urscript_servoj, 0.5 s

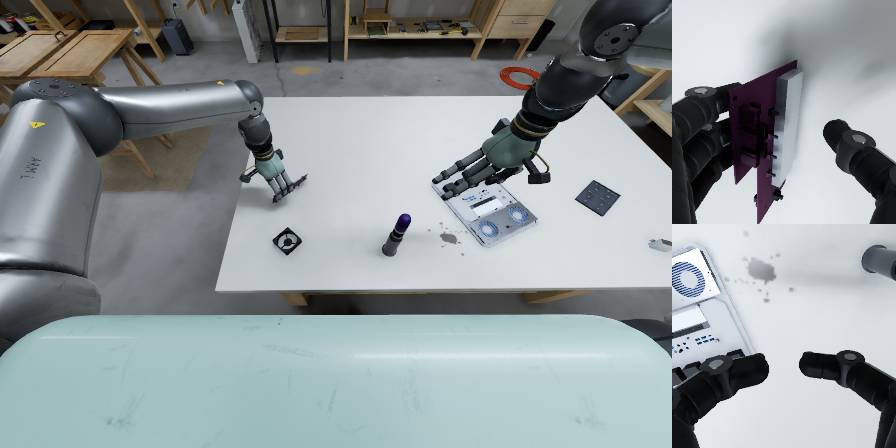R joints 134 58 -128 117 -80 19 43, 458 -336 269, 0 0 -100, -18 98 0, 18, tips 0 -19 129, 23 99 132, 0 17 130, -23 103 129. L joints 92 26 -113 73 -69 9 3, 612 202 70, -1 -1 -100, 71 70 -2, 51, tips 0 37 144, 23 -32 146, 0 -32 146, -23 -35 146. Torso joints 727. Base. Head 0 60. Camera 122 -1 676, 50 0 -87, 0 -100 0
servoj([2.3362, 1.0067, -2.2364, 2.0457, -1.4028, 0.3373, 0.7523]) # right
rq_move(218) # right
set_thumb([0.000, -0.019, 0.129]) # right
set_index([0.023, 0.099, 0.132]) # right
set_middle([0.000, 0.017, 0.130]) # right
set_ring([-0.023, 0.103, 0.129]) # right
servoj([1.5977, 0.4579, -1.9719, 1.2734, -1.1977, 0.1504, 0.0478]) # left
rq_move(152) # left
set_thumb([0.000, 0.037, 0.144]) # left
set_index([0.023, -0.032, 0.146]) # left
set_middle([0.000, -0.032, 0.146]) # left
set_ring([-0.023, -0.035, 0.146]) # left
set_torso([0.727])
set_base([0.000, 0.000, 0.0000])
set_head([-0.0015, 1.0488])

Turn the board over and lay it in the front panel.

set_index([0.023, 0.103, 0.129]) # right
set_middle([0.000, 0.018, 0.130]) # right
servoj([1.5820, 0.4514, -1.9781, 1.2769, -1.1848, 0.1188, 0.0589]) # left
rq_move(165) # left
set_thumb([0.000, 0.033, 0.144]) # left
set_ring([-0.023, -0.032, 0.147]) # left
set_base([0.000, 0.000, 0.0002])
